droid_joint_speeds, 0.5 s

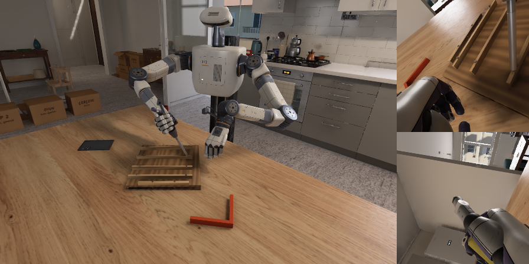R joints 80 20 -115 86 -58 -64 -105, 653 54 235, 27 81 52, 96 -28 -5, 0, tips 67 94 80, 21 42 83, 5 40 80, -11 39 78, -29 45 76. L joints 40 40 -43 106 33 -79 39, 586 199 43, 0 0 -100, -100 9 0, 3, tips 18 -34 106, 18 -60 108, 7 -44 74, -10 -40 66, -21 -39 59. Torso joints 609. Base. Camera 1373 500 564, -82 -38 -43, -43 90 1

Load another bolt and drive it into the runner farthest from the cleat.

[0.01, 0.00, 0.01, 0.01, 0.01, 0.01, -0.01, 1.00, 0.000, 0.000, 0.000, 0.000, 0.000, 0.000, 0.000, 0.000, 0.000, 0.000, 0.000, 0.000, 0.000, 0.000, 0.000, 0.00, 0.00, 0.00, 0.00, 0.00, 0.00, 0.00, 0.97, 0.000, 0.000, 0.000, 0.000, 0.000, 0.000, 0.000, 0.000, 0.000, 0.000, 0.000, 0.000, 0.000, 0.000, 0.000, 0.000, 0.000, 0.000, 0.000]
